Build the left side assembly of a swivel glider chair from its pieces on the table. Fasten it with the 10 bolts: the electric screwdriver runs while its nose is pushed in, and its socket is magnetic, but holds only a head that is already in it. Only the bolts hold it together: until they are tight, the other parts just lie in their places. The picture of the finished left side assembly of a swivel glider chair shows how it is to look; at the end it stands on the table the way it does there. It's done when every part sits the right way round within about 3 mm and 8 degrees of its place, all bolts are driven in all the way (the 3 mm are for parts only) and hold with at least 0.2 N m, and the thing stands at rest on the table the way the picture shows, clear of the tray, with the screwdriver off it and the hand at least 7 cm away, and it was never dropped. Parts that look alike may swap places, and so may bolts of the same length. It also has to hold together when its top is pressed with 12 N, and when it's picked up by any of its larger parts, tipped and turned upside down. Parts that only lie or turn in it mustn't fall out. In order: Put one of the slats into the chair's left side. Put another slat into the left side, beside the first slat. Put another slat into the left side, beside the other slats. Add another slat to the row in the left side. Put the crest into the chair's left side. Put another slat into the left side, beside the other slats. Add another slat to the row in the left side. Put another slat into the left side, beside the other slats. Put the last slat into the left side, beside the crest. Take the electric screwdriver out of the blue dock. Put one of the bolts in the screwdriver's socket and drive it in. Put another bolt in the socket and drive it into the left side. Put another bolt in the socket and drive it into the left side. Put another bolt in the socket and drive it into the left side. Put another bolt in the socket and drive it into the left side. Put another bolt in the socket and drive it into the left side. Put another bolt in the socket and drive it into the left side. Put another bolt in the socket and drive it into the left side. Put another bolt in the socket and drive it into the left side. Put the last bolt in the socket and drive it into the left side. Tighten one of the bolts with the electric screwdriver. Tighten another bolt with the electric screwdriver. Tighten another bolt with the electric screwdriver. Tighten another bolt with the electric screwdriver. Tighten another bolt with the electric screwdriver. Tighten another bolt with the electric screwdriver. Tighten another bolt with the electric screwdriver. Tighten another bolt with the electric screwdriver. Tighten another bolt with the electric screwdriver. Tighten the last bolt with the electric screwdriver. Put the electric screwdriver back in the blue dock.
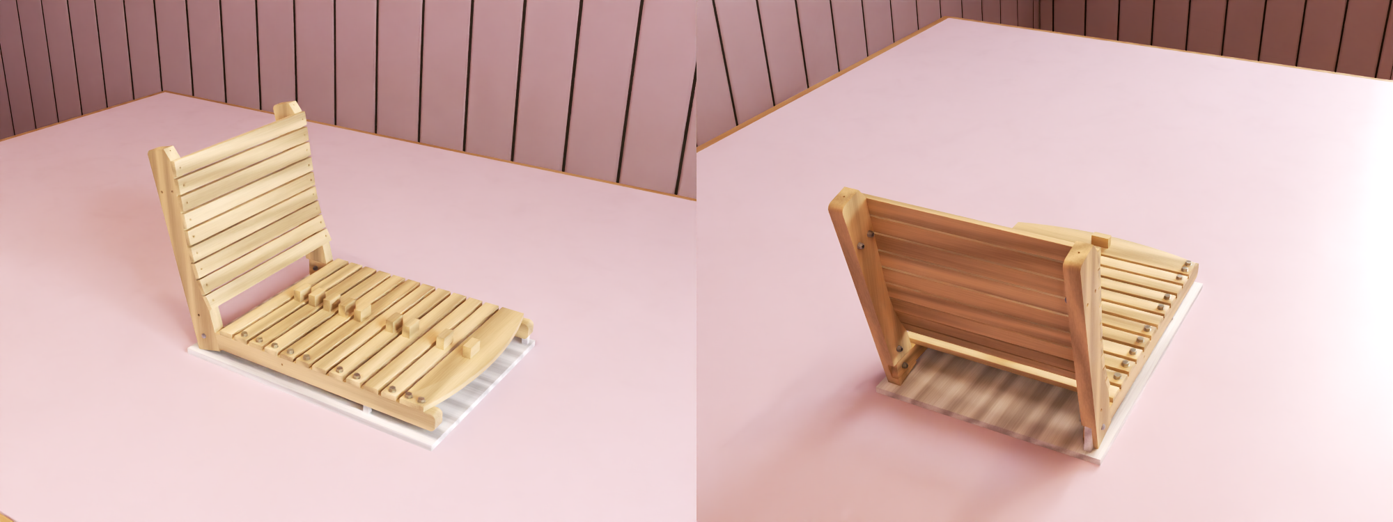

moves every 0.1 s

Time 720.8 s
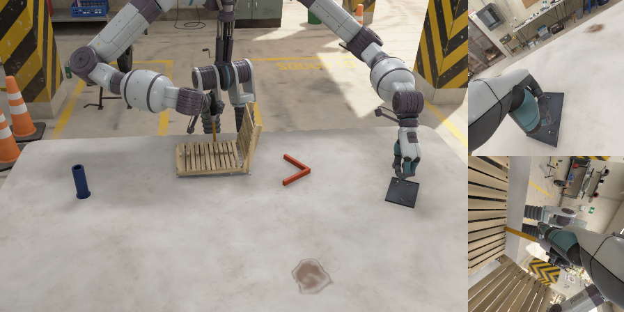C533 R498703641587537533459515590000t586617598i531559601m507549587e367661653 L643726567493600499489501599000t524449633i528434635m509445584e639659707

R483497495505501484500 L462475499493515497500
R482497495505501484500 L464477499493516497500e506495508
R482498495505500484500 L466479498493516496500
R481499494505500484500 L469480498493515496500t501497498
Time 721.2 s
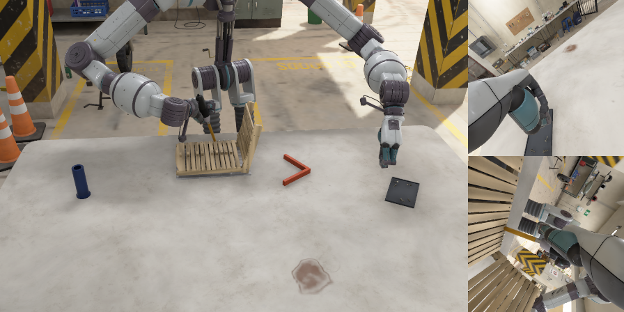C533 R490700639593514534464518591000t586617598i531559601m507549587e363659659 L627715566498599488513512599000t524449633i528434635m509445584e642658711

R482499494505500485500 L469481500493515497500m500500499
R488498496503500491500 L470481500492515497500t501496498i501503499m500500498
R495495498 L470482499492516496500t501495497i501504498m500500497
R497491499 L472483499493516496500m500500497
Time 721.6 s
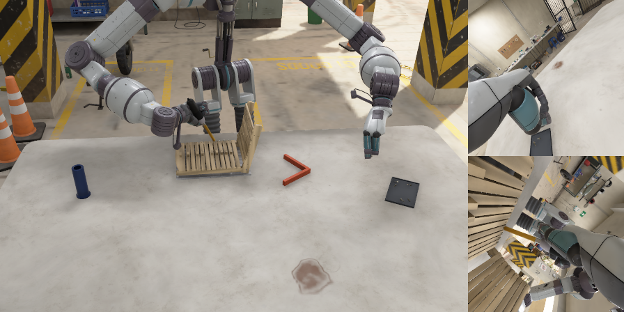C533 R485698637594500534466519592000t586617598i531559601m507549587e362660663 L614707566501597477536521591000t525449633i528434635m509445582e643657713

R497488498501499500500 L474484499493515497500t500496498i500503499
R498482496501500501500 L473486499493515497500t500497498i500502499m500500501
R500477491502501501500 L471487500493515496500m500500502
R505475477505503502500 L470488499493515496500m500500503
